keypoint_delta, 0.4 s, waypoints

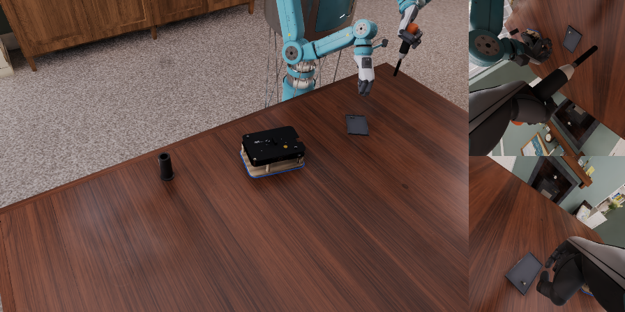R 475 813 1122, 0 100 5, -3 5 -100, 2, tips 17 35 106, 18 60 108, 6 43 74. L 660 637 1170, 58 27 -77, 82 -24 53, 0, tips 36 -65 102, 19 -34 73, 5 -34 72. Base. Camera 1698, 0 72 70, 100 0 0

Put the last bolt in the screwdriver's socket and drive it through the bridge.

R494626497500499505499499496t500500500i500500500m500500500 L500499500499501501499501501t498495497i503488482m502491480 B500500500
